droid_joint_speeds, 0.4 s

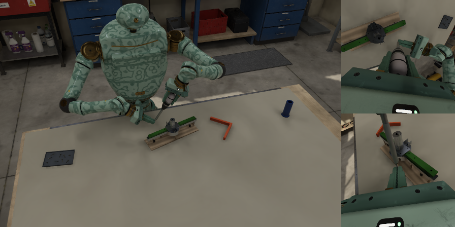R joints 49 37 -62 121 -136 54 -22, 437 14 94, 23 80 -56, 96 -27 0, 2. L joints 82 37 -54 107 139 -117 -87, 463 98 237, -13 -45 -89, -23 -85 47, 36. Torso joints 251. Base. Camera 1556 -194 1159, -72 20 -66, 27 96 0

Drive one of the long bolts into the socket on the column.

[0.00, 0.00, 0.00, 0.01, -0.03, 0.01, 0.01, 1.00, 0.02, 0.00, -0.05, 0.01, -0.02, 0.05, 0.15, 0.76, 0.000, 0.000, 0.000, 0.000]
